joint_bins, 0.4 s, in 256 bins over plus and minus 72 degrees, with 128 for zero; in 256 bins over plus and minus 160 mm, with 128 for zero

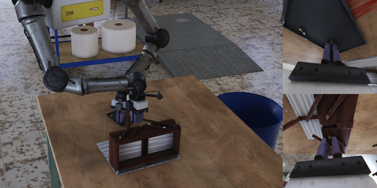R joints 36 3 -60 77 32 -94 151, 468 35 210, 0 0 -100, 100 -9 0, 15. L joints 4 38 -79 98 5 -48 26, 167 147 19, 15 -20 -97, 81 59 0, 5. Torso joints 583. Base. Camera 1778 -906 1174, -71 52 -46, 58 81 2

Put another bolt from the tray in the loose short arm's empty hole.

128 128 128 128 128 128 128 41 128 128 128 128 128 128 128 11 128 128 128 128
